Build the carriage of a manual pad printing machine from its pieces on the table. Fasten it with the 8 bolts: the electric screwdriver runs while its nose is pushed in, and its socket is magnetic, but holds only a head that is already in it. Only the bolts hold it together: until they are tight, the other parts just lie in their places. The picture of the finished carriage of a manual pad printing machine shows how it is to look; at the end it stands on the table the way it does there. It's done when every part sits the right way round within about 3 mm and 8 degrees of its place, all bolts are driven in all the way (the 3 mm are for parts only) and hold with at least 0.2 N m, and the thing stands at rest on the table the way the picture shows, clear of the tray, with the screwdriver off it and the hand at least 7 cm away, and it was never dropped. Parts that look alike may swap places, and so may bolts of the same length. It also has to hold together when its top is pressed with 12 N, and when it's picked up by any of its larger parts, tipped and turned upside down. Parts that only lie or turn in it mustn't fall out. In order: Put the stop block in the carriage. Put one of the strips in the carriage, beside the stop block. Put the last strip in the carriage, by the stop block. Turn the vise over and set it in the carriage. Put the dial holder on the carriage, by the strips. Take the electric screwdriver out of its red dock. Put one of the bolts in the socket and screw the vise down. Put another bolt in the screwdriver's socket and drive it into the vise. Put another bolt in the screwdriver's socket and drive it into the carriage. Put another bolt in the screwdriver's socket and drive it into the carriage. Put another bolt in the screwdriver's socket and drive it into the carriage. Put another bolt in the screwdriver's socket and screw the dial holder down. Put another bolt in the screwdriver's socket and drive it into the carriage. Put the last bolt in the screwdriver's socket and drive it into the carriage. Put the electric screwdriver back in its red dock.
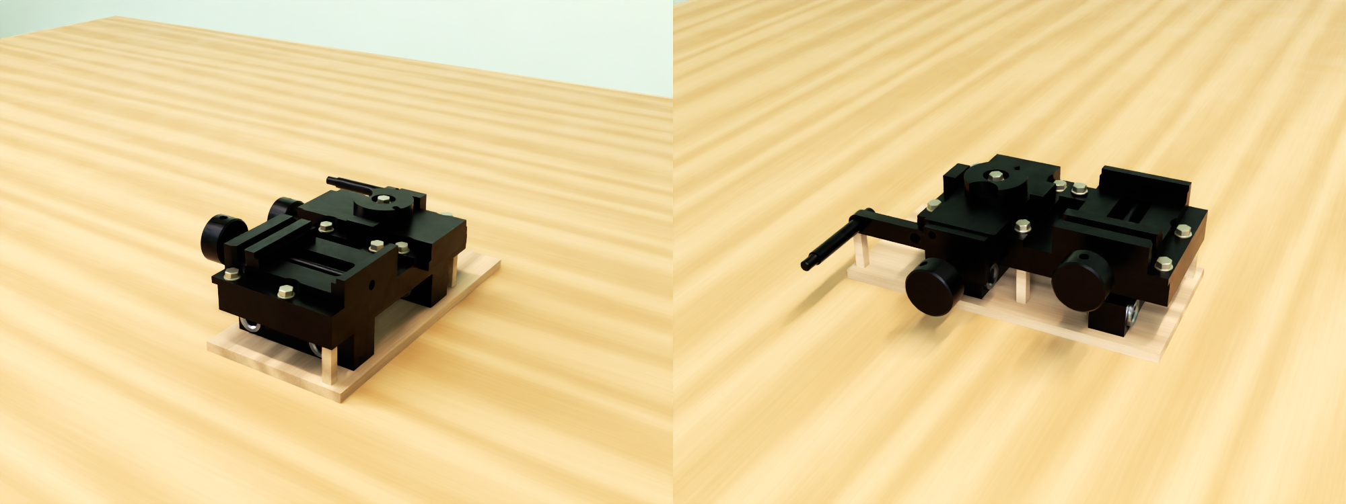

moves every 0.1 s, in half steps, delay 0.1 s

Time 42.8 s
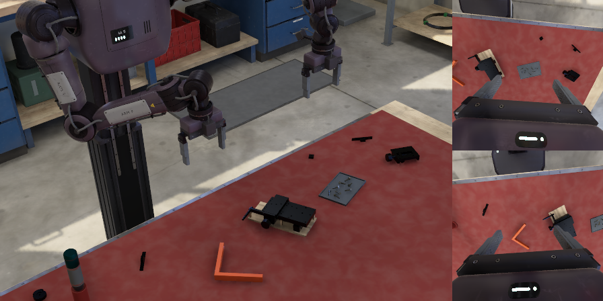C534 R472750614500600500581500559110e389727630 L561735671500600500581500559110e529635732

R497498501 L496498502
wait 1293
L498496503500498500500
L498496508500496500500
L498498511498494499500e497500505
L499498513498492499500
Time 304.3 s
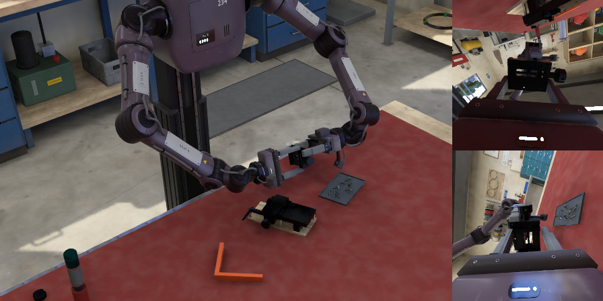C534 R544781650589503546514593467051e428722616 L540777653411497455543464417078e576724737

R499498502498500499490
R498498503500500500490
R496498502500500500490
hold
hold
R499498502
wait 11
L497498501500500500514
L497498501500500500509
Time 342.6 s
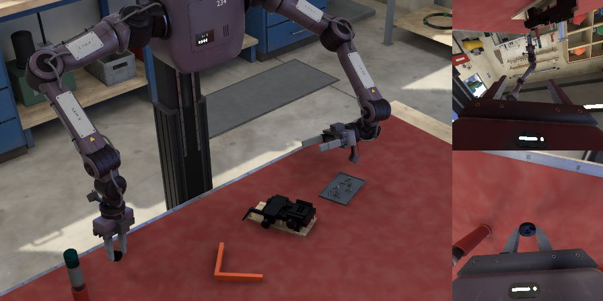C534 R411802574496598483556517581035e372683626 L553777660411497455543464417087e581716733

R578496541515446509500 Le499500497
R577494535515446507500e546512463
R574492536516444508500
R577488535516444505500
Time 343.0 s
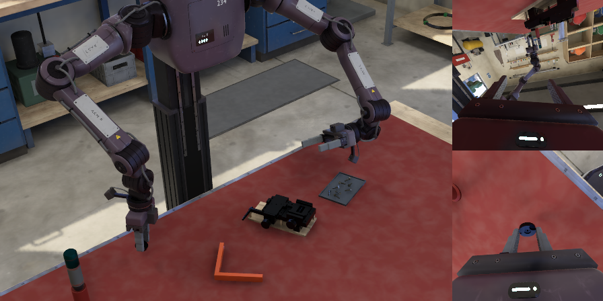C534 R428801582494600492516509598035e380686619 L553777660411497455543464417087e581716733

R576492540517444503500
R575488539517444503500
R575486541518444502500
R575488541517444499500e565504470
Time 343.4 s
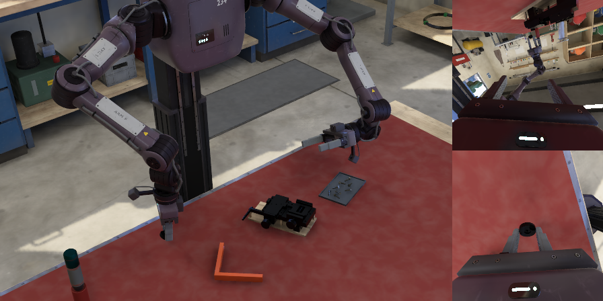C534 R445799590492600502472496596035e391688612 L553777660411497455543464417087e581716733

R576492540515444498500
R578494538515444498500
R578496538516446496500
R575492534518446494500
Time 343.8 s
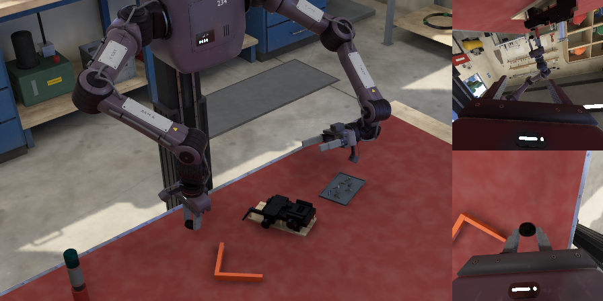C534 R463798599491599511434486574035e406690606 L553777660411497455543464417087e581716733

R574488532519446493500
R578488534517448492500
R581490536515450491500e588500495
R581490536515452491500
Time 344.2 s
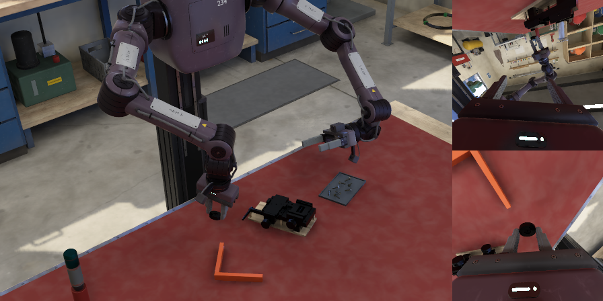C534 R483796607490597522408482534035e427691603 L553777660411496455543464417087e581716733

R584490535516454489500
R583488537515456488500
R581486540515458488500
R581488540515460488500
